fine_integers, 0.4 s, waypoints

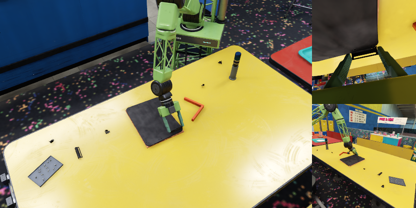R 923 117 796, 46 47 -75, -71 70 0, 73. Base. Camera 1804 327 1971, -64 -23 -73, -31 95 -3
92331,11695,79648,-9454,22642,3611,7296,0,0,0

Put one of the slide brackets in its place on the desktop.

92331,11695,79048,-9451,22644,3610,6342,11,-9,-4
